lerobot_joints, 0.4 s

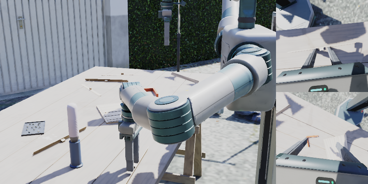R joints 19 127 -13 117 126 -83 14, 352 -529 329, 0 0 -100, 0 100 0, 128. L joints 79 56 -91 129 -101 86 -119, 463 263 22, 0 0 -100, 21 98 0, 50. Torso joints 607. Base. Camera 340 1356 618, 9 -95 -29, -100 -9 -2
{"right_j1.pos": 19.1, "right_j2.pos": 127.4, "right_j3.pos": -13.0, "right_j4.pos": 117.2, "right_j5.pos": 125.7, "right_j6.pos": -82.6, "right_j7.pos": 14.2, "right_grip.pos": 100, "left_j1.pos": 79.4, "left_j2.pos": 55.9, "left_j3.pos": -91.5, "left_j4.pos": 128.8, "left_j5.pos": -101.4, "left_j6.pos": 85.6, "left_j7.pos": -119.0, "left_grip.pos": 39, "t1.pos": 607.0, "forward.pos": 0.0, "left.pos": 0.0, "turn_left.pos": 0.0}

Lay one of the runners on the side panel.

{"right_j1.pos": 19.0, "right_j2.pos": 127.4, "right_j3.pos": -12.9, "right_j4.pos": 117.2, "right_j5.pos": 125.7, "right_j6.pos": -82.6, "right_j7.pos": 14.2, "right_grip.pos": 100, "left_j1.pos": 78.8, "left_j2.pos": 57.4, "left_j3.pos": -91.5, "left_j4.pos": 131.6, "left_j5.pos": -102.0, "left_j6.pos": 85.7, "left_j7.pos": -117.6, "left_grip.pos": 39, "t1.pos": 607.0, "forward.pos": 0.1, "left.pos": 0.0, "turn_left.pos": 0.0}
